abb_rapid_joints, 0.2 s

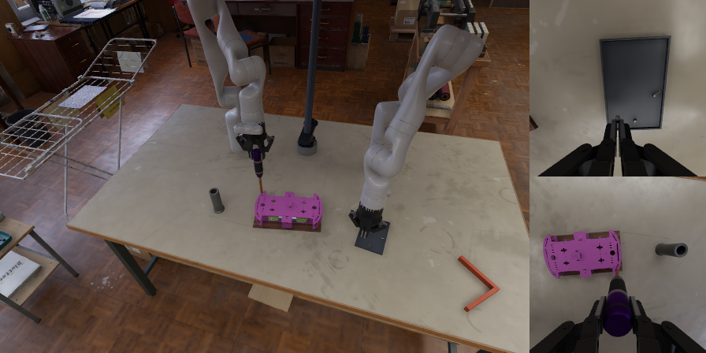R joints 15 16 -27 98 9 68 -39, 375 -98 1022, 0 -1 -100, 11 -99 1, 31. L joints -20 37 -31 118 37 30 153, 457 312 817, 7 -1 -100, 17 98 0, 2. Camera 1136 250 1712, -66 -28 -69, -32 94 -8
T_ROB_R: MoveAbsJ [15.4,16.3,-27.5,98.2,8.6,67.6,-38.8], vmax, fine, tool0;
T_ROB_R: g_MoveTo 31.2;
T_ROB_L: MoveAbsJ [-19.8,36.8,-30.5,118.1,36.6,29.9,152.9], vmax, fine, tool0;
T_ROB_L: g_MoveTo 2.2;

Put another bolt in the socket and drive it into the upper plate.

T_ROB_R: MoveAbsJ [15.5,16.5,-27.4,98.9,8.8,66.7,-39.0], vmax, fine, tool0;
T_ROB_R: g_MoveTo 14.7;
T_ROB_L: MoveAbsJ [-19.9,36.0,-33.2,115.6,33.1,35.7,153.4], vmax, fine, tool0;
T_ROB_L: g_MoveTo 1.1;
